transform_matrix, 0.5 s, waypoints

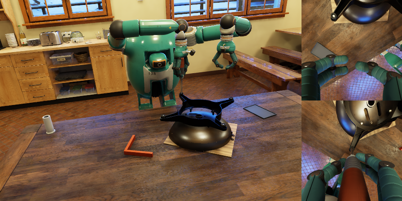R 415 73 264, 2 0 -100, 59 -80 1, 18, tips 0 -19 146, 12 16 146, -12 18 146. L 438 300 268, -1 0 -100, -64 -77 1, 13, tips 0 15 129, 12 -15 131, -12 -14 130. Base. Camera 1477 -237 614, -91 11 -41, 16 98 -8
right matrix: 0.804 0.594 0.017 0.415 0.594 -0.804 -0.004 0.073 0.011 0.013 -1.000 0.264; gripper: 0.018; thumb: 0.000 -0.019 0.146; index: 0.012 0.016 0.146; middle: -0.012 0.018 0.146
left matrix: 0.765 -0.644 -0.006 0.438 -0.644 -0.765 -0.001 0.300 -0.004 0.005 -1.000 0.268; gripper: 0.013; thumb: 0.000 0.015 0.129; index: 0.012 -0.015 0.131; middle: -0.012 -0.014 0.130
base: 0.000 0.000 0.000

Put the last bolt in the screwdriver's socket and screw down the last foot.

right matrix: 0.804 0.594 0.015 0.416 0.594 -0.804 -0.001 0.071 0.012 0.010 -1.000 0.263; gripper: 0.003; thumb: 0.000 -0.004 0.140; index: 0.012 0.006 0.142; middle: -0.012 0.003 0.141
left index: 0.012 -0.015 0.130; middle: -0.012 -0.013 0.130
